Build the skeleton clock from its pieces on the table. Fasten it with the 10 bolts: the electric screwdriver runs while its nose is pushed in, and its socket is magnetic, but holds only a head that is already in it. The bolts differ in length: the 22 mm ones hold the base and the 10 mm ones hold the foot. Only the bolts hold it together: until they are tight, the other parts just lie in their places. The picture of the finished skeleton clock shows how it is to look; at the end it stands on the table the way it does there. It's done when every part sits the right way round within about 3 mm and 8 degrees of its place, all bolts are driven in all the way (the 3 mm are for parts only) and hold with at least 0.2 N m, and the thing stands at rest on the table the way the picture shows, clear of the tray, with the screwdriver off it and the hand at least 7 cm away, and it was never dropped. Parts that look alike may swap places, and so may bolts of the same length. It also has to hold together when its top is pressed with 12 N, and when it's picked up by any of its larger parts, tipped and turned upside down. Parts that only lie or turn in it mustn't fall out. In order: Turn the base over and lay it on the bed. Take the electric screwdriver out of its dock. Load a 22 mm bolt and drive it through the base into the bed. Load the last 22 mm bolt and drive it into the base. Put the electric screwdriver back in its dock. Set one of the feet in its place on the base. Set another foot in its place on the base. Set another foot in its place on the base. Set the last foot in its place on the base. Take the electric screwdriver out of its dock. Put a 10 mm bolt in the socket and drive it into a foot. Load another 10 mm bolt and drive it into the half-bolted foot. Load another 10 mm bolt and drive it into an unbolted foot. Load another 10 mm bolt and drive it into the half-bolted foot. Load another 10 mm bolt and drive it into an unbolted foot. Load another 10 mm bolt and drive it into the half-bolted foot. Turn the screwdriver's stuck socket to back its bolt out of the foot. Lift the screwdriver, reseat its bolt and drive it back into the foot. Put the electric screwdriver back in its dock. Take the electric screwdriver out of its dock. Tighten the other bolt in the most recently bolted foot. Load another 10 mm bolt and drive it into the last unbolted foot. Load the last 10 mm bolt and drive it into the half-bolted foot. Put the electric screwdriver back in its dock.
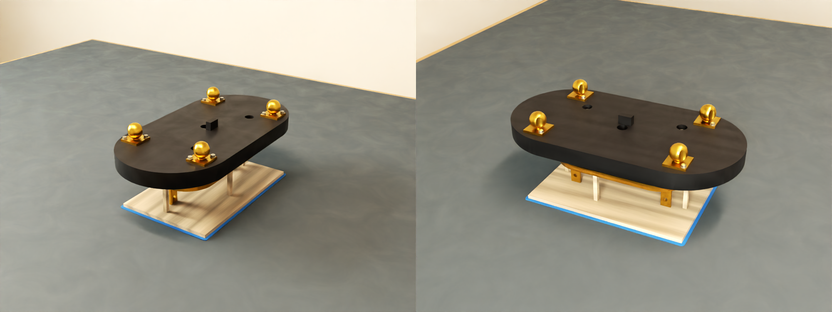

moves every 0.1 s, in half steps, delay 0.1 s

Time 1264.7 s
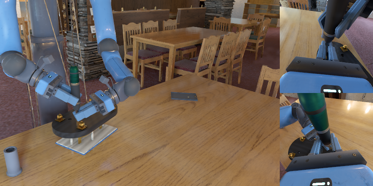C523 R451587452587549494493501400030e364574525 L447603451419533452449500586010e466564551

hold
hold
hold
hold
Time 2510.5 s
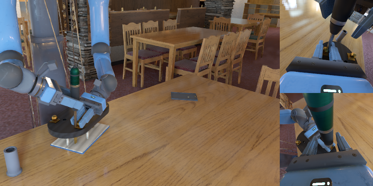C523 R450589453574552542545509411061e375569501 L448610450460536416408487538024e454573576

hold
hold
hold
hold
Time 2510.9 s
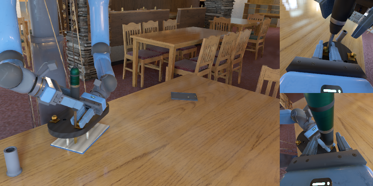C523 R450589453574552542545509411061e375569501 L448610450460536416408488538024e454573576

hold
hold
hold
hold
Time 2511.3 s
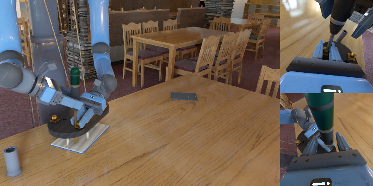C523 R450589453574552542545509411061e375569501 L448610450461536415408488538024e454573576

hold
hold
hold
hold
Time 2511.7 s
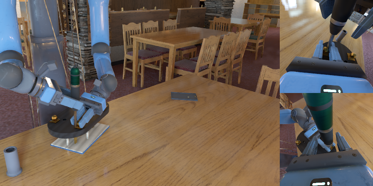C523 R450589453574552542545509411061e375569501 L448610450460536416408487538024e454573576

hold
hold
hold
hold
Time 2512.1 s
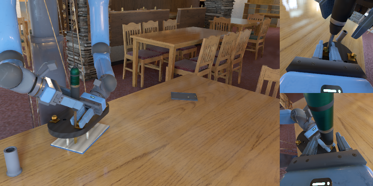C523 R450589453574552542545509411061e375569501 L448610450460536415408488538025e454573576

hold
hold
hold
hold
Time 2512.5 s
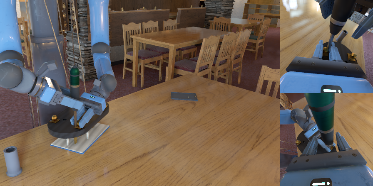C523 R450589453574552542545509411061e375569501 L448610450461536415408488538025e454573576

hold
hold
hold
hold
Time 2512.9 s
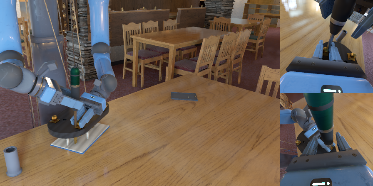C523 R450589453574552542545509411061e375569501 L448610450460536416408487538024e454573576

hold
hold
hold
hold
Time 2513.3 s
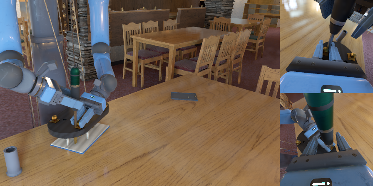C523 R450589453574552542545509411061e375569501 L448610450460536416408488538024e454573576

hold
hold
hold
hold
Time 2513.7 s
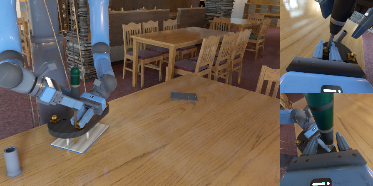C523 R450589453574552542545509411061e375569501 L448610450460536416408488538024e454573576

hold
hold
hold
hold
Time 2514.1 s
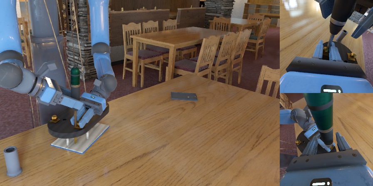C523 R450589453574552542545509411061e375569501 L448610450460536416408488538024e454573576

hold
hold
hold
hold
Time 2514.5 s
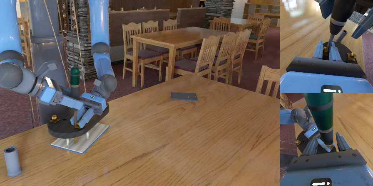C523 R450589453574552542545509411061e375569501 L448610450460536416408487538024e454573576

hold
hold
hold
hold
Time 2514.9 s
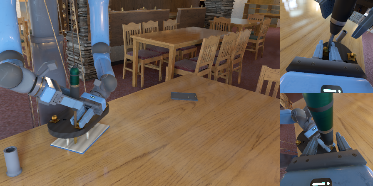C523 R450589453574552542545509411061e375569501 L448610450459536416409487539024e454573576

hold
hold
hold
hold
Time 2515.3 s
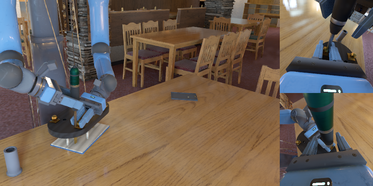C523 R450589453574552542545509411061e375569501 L448610450460536416408488538024e454573576

hold
hold
hold
hold
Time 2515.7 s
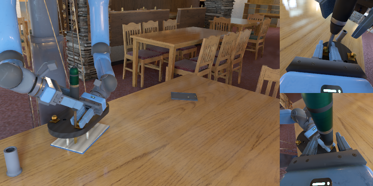C523 R450589453574552542545509411061e375569501 L448610450460536416408487538024e454573576

hold
hold
hold
hold
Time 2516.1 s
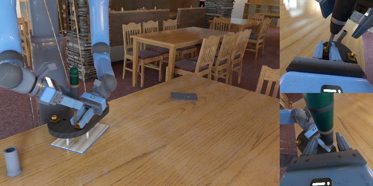C523 R450589453574552542545509411061e375569501 L448610450460536416408487538025e454573576

hold
hold
hold
hold
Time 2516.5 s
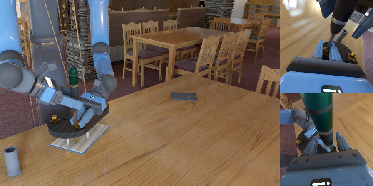C523 R450589453574552542545509411061e375569501 L448610450460536416408487538025e454573576

hold
hold
hold
hold
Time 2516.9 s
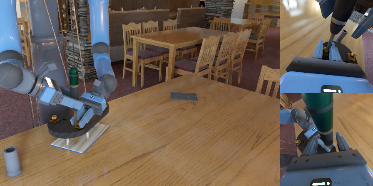C523 R450589453574552542545509411061e375569501 L448610450460536416408487538025e454573576

hold
hold
hold
hold
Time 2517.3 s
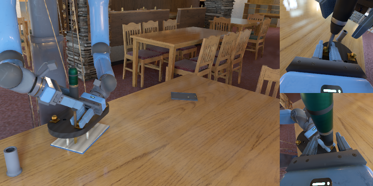C523 R450589453574552542545509411061e375569501 L448610450460536416408488538025e454573576

hold
hold
hold
hold
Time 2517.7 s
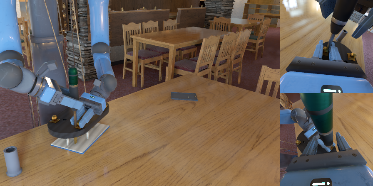C523 R450589453574552542545509411061e375569501 L448610450460536416408487538025e454573576

hold
hold
hold
hold
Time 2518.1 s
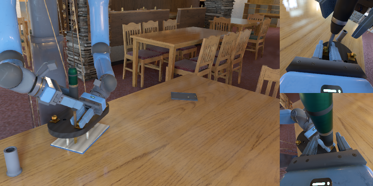C523 R450589453574552542545509411061e375569501 L448610450460536416408487538025e454573576

hold
hold
hold
hold
